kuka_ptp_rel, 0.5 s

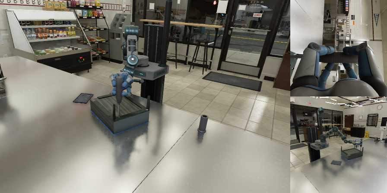R joints -2 -39 50 95 20 -53 61, 780 389 1002, 87 49 -2, 35 -60 72, 43, tips 0 -31 155, 30 0 155, 0 30 155, -30 0 155. Torso joints 566. Base. Camera 1423 970 1358, -76 -50 -41, -57 82 5

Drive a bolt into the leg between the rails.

PTP_REL {A1 -0.24, A2 0.25, A3 0.99, A4 -0.31, A5 0.28, A6 -0.60, A7 0.36}
GRIP(27.8)
SET_ring({ring_x 0.1, ring_y 0.0, ring_z 1.0})
